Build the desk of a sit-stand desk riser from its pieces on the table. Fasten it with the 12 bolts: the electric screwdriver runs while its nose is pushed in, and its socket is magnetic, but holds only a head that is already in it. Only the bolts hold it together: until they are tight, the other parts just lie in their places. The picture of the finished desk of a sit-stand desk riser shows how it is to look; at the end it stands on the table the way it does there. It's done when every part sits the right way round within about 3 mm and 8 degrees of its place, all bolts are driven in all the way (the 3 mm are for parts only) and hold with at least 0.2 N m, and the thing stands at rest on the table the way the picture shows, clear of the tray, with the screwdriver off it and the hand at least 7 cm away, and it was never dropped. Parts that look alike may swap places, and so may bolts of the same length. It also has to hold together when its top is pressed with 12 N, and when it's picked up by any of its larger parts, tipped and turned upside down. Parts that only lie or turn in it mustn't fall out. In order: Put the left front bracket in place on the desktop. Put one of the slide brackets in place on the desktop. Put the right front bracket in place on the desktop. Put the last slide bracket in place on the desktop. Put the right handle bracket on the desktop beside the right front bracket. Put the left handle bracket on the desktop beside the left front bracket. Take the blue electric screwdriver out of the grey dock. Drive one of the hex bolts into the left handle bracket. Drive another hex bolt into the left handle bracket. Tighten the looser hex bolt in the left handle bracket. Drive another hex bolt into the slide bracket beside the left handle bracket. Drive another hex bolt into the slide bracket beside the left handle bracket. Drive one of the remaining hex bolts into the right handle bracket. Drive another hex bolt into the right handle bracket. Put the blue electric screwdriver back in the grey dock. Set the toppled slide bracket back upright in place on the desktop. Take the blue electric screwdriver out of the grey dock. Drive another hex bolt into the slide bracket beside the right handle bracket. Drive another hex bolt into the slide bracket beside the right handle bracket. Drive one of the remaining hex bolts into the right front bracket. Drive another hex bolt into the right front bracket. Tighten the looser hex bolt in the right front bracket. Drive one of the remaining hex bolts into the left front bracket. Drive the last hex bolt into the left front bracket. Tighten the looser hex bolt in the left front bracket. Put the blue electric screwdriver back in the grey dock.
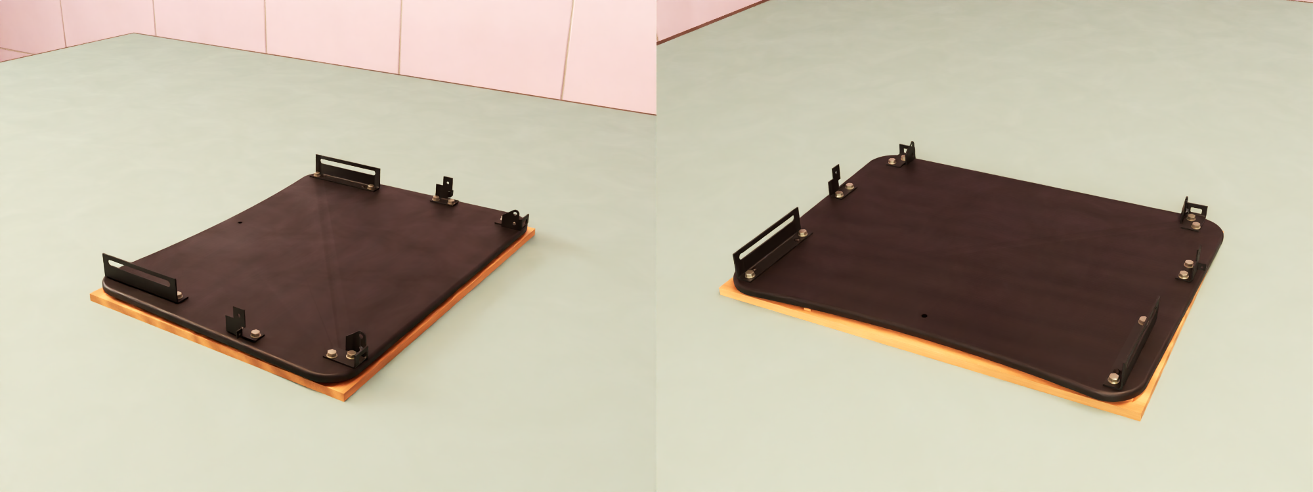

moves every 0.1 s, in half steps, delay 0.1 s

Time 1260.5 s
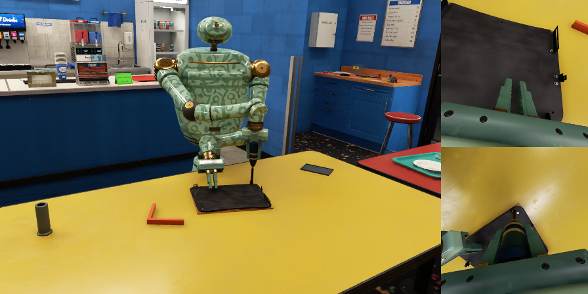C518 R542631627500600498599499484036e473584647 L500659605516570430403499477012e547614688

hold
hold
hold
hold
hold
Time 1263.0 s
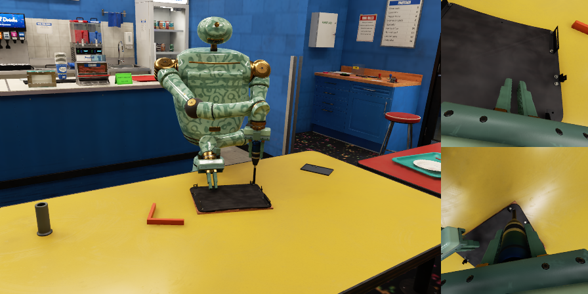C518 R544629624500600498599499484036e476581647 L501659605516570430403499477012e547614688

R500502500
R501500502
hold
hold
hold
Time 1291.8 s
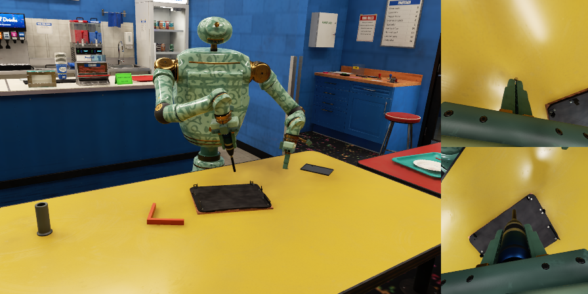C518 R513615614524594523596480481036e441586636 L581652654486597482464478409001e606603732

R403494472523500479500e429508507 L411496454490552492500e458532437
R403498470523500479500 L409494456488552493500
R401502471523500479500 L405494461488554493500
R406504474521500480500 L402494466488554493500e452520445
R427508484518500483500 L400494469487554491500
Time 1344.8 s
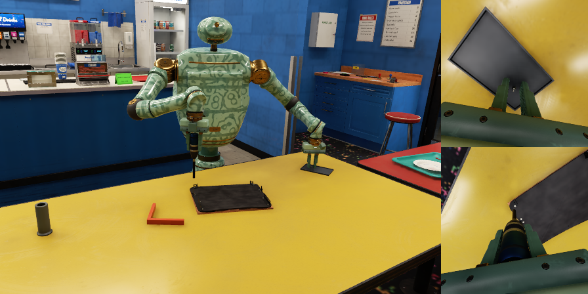C518 R478619610500600498599499484036e414583637 L627664693500600498400500498021e606593761

L500498500
L499492504502498499500
L500482506506494500500
L499478513515486502500e518484489
L496484522526474503500
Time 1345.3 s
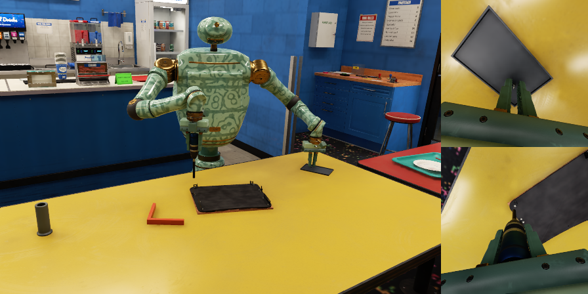C518 R478619610500600498599499484036e414583637 L627661694500600502400500494011e607592761

L496490524526474503503
R500498500 L500494515515486500500
L500498506504496501495
hold
L500500500500500500500
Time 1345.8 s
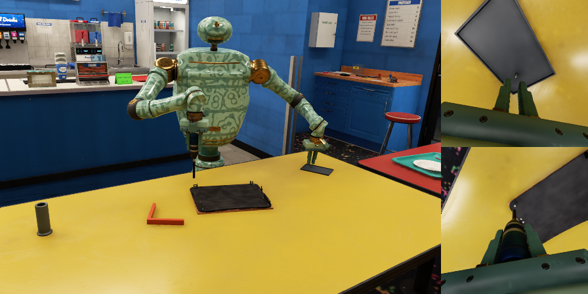C518 R478619609500600498599499484036e414583637 L626660698497599516402500480008e612588757

hold
hold
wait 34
L499506502500504500500
L497514503500512500500
L496518501500512500500
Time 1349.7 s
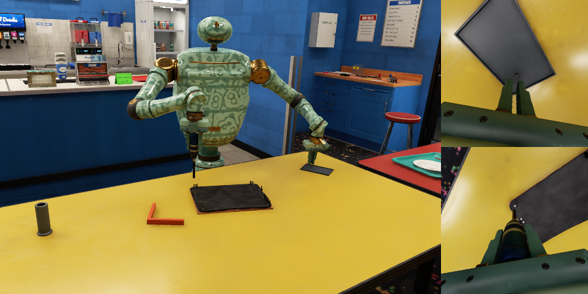C518 R478619609500600498599499484036e414583637 L626660698497599516402500481008e612588757

L498514501
L500508500
hold
L501500502
hold
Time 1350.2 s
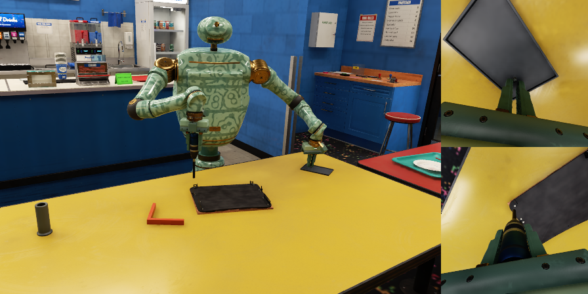C518 R478619609500600498599499484036e414583637 L626664698498599516401500487008e611590756

hold
hold
hold
hold
hold
hold
hold
hold
hold
hold
hold
hold
hold
hold
hold
hold
hold
hold
hold
hold
hold
hold
L500500500
L502502501
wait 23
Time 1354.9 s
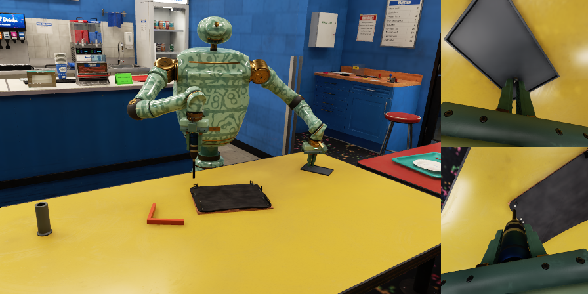C518 R478619609500600498599499484036e414583637 L626664698498599516401500487008e611590756

hold
L501502502500500500492
hold
hold
hold
hold
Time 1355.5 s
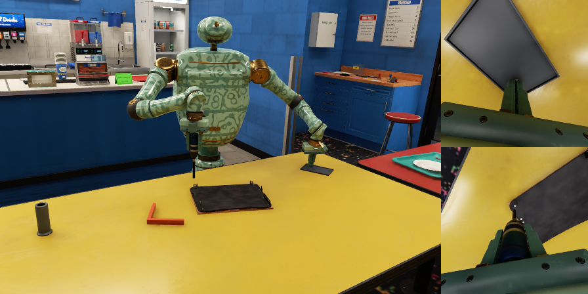C518 R478619609500600498599499484036e414583637 L626664698498599516401500487001e611590756

hold
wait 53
L500496500
L500490500
L496474499
L491456498498502501500e511480510
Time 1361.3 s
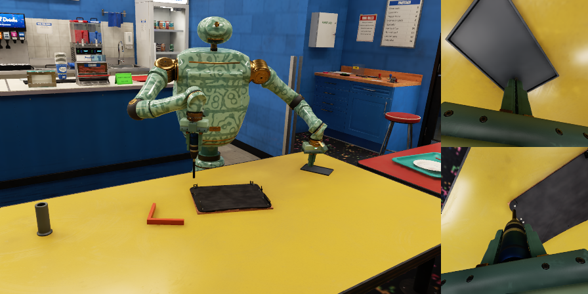C518 R478619609500600498599499484036e414583637 L626663698498599516401500487001e611590756

L472454487497506503500
L449462472493510506500
L429476461492514508500
L417488452488516509500e498518478
R498494501505500497500 L411494447488516509500
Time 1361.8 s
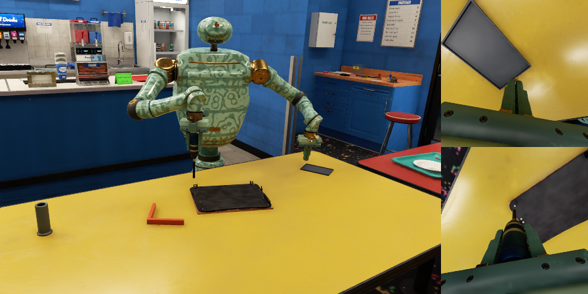C518 R478619609500600498599499484036e414583637 L616653692496599512400496494001e614586756

R498486499510500489500 L411494445486516510500e489534468
R496478493520500480500 L409496446486516510500
R496474493530500473500 L405496447486518510500e478546463
R495474491535502468500 L404496445486518508500
R498476492536502465500e495508505 L404494445484516509500
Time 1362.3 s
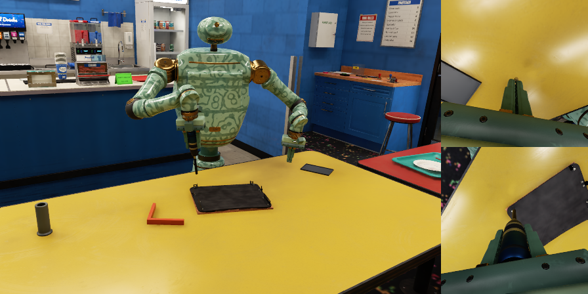C518 R478614608514598513598488483036e412582637 L591652677489599501401489511001e611595747

R501484496531500469500 L407496446484516509500
R504498501525500477500 L409498446486518508500e455550454
R505504505515500486500 L409498448485518506500
R503506505 L408498450485516506500e445546457
R502504506 L406498451483516507500
